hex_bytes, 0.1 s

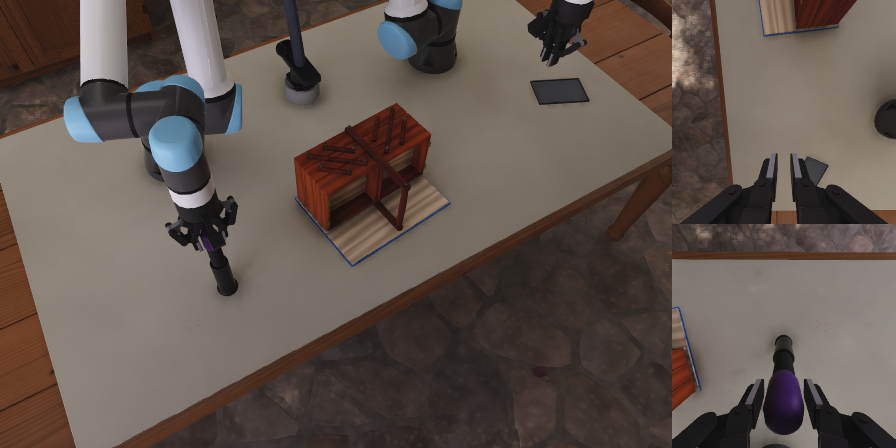R -247 901 564, 0 100 0, -87 0 -50, 44. L 480 796 980, 0 100 1, -49 0 87, 14. Camera 1119, 0 83 55, 100 0 0

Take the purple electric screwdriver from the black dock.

803801807800800800B63800800800800800800D60
